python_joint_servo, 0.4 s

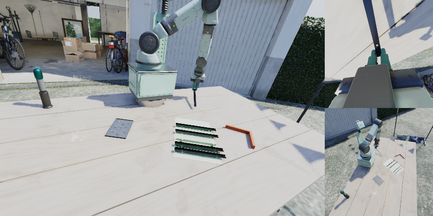R joints -64 46 17 128 31 3 76, 26 351 81, -20 13 -97, -53 -85 0, 14. Camera 861 -373 451, -77 43 -47, 43 90 11
arm.servo_j([-1.118, 0.802, 0.288, 2.241, 0.545, 0.053, 1.330])
arm.gripper.move(0.014)

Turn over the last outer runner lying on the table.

arm.servo_j([-0.544, 0.812, 0.676, 2.261, 0.582, 0.287, 0.948])
arm.gripper.move(0.012)
